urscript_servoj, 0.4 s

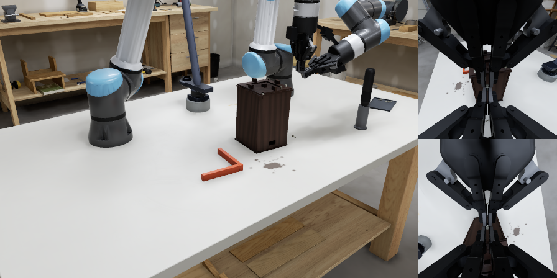R joints 41 19 81 100 90 -29, 442 90 260, 0 0 -100, 94 -34 0, 6. L joints -5 5 113 77 35 -138, 453 121 232, -31 -85 -43, -94 34 0, 2. Camera 1212 -871 544, -72 55 -42, 61 79 0
servoj([0.7153, 0.3255, 1.4135, 1.7411, 1.5701, -0.5080]) # right
rq_move(238) # right
servoj([-0.0866, 0.0895, 1.9762, 1.3388, 0.6104, -2.4007]) # left
rq_move(250) # left

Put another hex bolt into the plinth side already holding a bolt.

servoj([0.7151, 0.3258, 1.4136, 1.7414, 1.5711, -0.5080]) # right
rq_move(234) # right
servoj([-0.0881, 0.0871, 1.9788, 1.3382, 0.6108, -2.4012]) # left
rq_move(205) # left
